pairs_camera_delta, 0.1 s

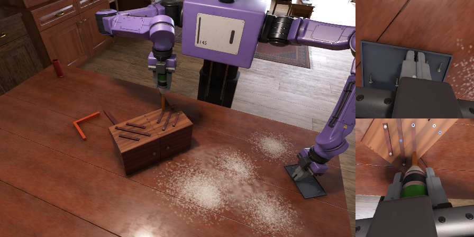R -57 -129 852, -3 72 69, -99 -11 6, 37. L 480 232 889, -20 73 65, -18 -68 71, 4. Base. Camera 785, 3 -72 -69

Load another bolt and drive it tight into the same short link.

R: position x=+0 y=-1 z=+1 rotation rx=-0.2 ry=+0.1 rz=-0.1 grip=-10 | L: position x=+4 y=+0 z=+1 rotation rx=+0.4 ry=+1.7 rz=-1.8 grip=+3 | base forward=+0 left=+0 turn_left=+0.0
